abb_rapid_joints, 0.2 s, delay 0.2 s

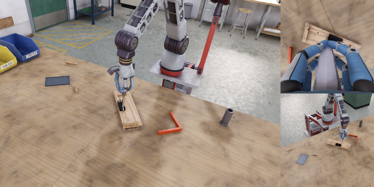R joints 11 25 104 0 51 105, 828 -101 175, 0 0 -100, -44 -90 0, 0, tips 20 -3 145, 18 7 145, -18 4 145, -18 -7 145. Torso joints 342. Base. Camera 1562 266 764, -75 -28 -59, -42 91 9
MoveAbsJ [10.8,25.0,103.7,-0.1,51.4,105.5], vmax, fine, tool0;
g_MoveTo 0.0;
Set_thumb [20.3,-3.4,144.6];
Set_index [18.4,7.3,144.5];
Set_middle [-18.4,4.2,145.4];
Set_ring [-18.4,-7.0,144.6];
Set_torso [342.0];
Set_base [0.0,0.0,0.0];

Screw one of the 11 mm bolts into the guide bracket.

MoveAbsJ [13.2,23.4,106.2,-0.4,50.8,107.4], vmax, fine, tool0;
Set_thumb [18.0,20.1,128.9];
Set_index [18.4,-27.3,120.9];
Set_middle [-18.4,-30.4,118.9];
Set_ring [-18.4,27.4,120.9];
Set_base [0.0,-0.1,0.0];
